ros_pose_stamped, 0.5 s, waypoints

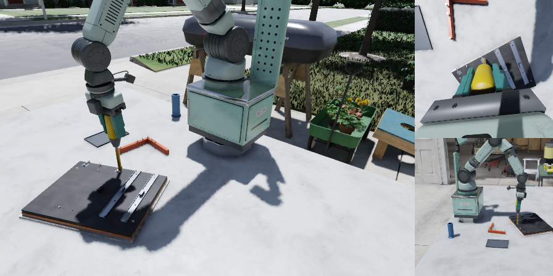R 402 -135 169, -14 -2 -99, -12 99 0, 40. Camera 778 489 527, -70 -53 -48, -61 79 3
pose: {position: {x: 0.4017, y: -0.1352, z: 0.1686}, orientation: {x: 0.060, y: -0.996, z: 0.004, w: 0.072}}
gripper: {position: 0.0396}

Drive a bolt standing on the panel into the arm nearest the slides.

pose: {position: {x: 0.4014, y: -0.1351, z: 0.1666}, orientation: {x: 0.061, y: -0.996, z: 0.005, w: 0.071}}
gripper: {position: 0.0296}
